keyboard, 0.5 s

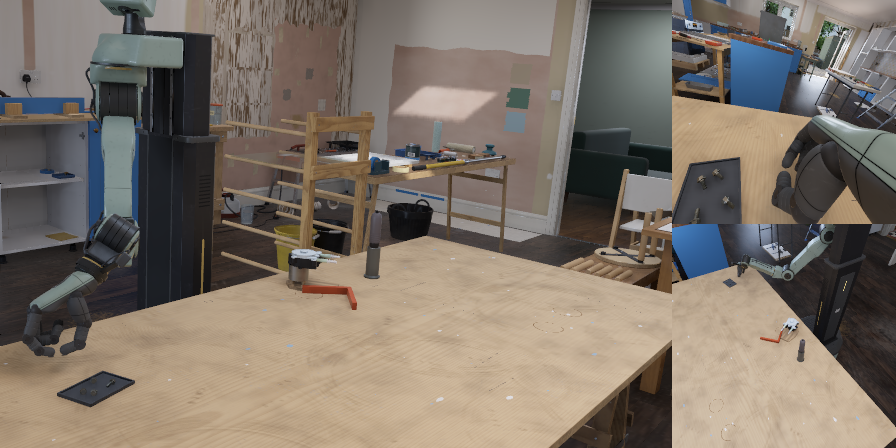R -482 578 1275, 14 94 -32, -88 -4 -48, 0, tips 22 43 129, 24 70 130, 8 53 90, -13 49 79. Base. Camera 615, 1 22 98, 100 -7 0

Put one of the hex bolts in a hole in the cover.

> d56 s42
